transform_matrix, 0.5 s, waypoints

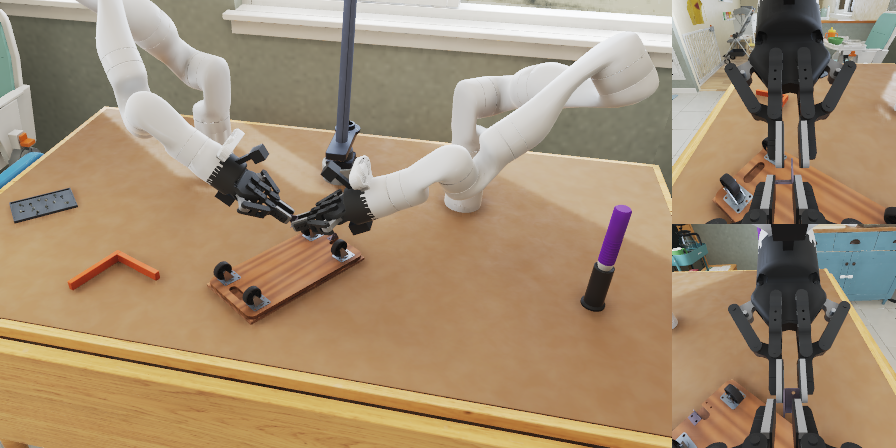R 465 -22 189, -1 82 -57, 100 0 -2, 13. L 471 31 176, 1 -89 -46, -100 -1 0, 13. Camera 1430 303 868, -80 -18 -57, -22 98 0
right matrix: 0.016 1.000 -0.014 0.465 0.573 0.002 0.820 -0.022 0.819 -0.021 -0.573 0.189; gripper: 0.013
left matrix: 0.001 -1.000 0.009 0.471 -0.462 -0.008 -0.887 0.031 0.887 -0.003 -0.462 0.176; gripper: 0.013

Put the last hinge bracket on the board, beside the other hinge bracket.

right matrix: 0.016 1.000 -0.013 0.465 0.573 0.002 0.820 -0.022 0.819 -0.021 -0.573 0.189; gripper: 0.000
left matrix: 0.001 -1.000 0.008 0.471 -0.462 -0.008 -0.887 0.031 0.887 -0.003 -0.462 0.176; gripper: 0.009
